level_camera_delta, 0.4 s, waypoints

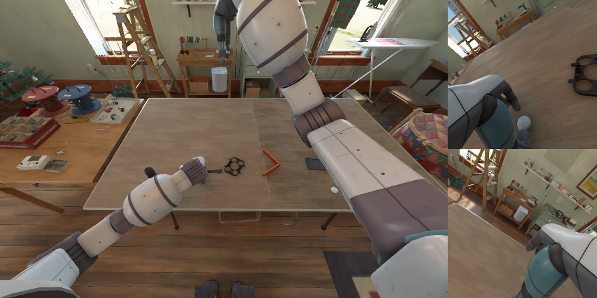R -3 197 634, 0 100 0, 0 0 100, 85, tips 21 -14 152, 21 129 153, 9 54 93. L -121 718 418, 0 100 0, 25 0 -97, 25, tips 24 -26 134, 25 -90 135, 9 -54 93. Base. Head 0 50. Camera 1493, 0 77 64, 100 0 0

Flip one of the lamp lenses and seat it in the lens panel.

R500499500500500500501t500500500i500500500m500500500 L499511500500500500500t500500500i500500500m500500500 B500500500 E500501
